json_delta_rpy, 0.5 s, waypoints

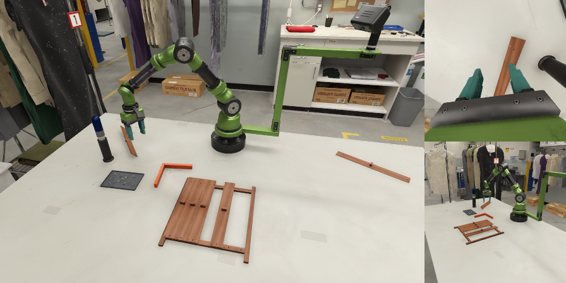R 129 -416 79, 0 1 -100, 90 -44 0, 56. Camera 987 174 691, -80 -21 -56, -24 97 -2

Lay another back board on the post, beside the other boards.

{"arm": {"position": {"x": -46.0, "y": -105.7, "z": -9.2}, "rotation": {"roll": -0.4, "pitch": 0.4, "yaw": -22.0}}}
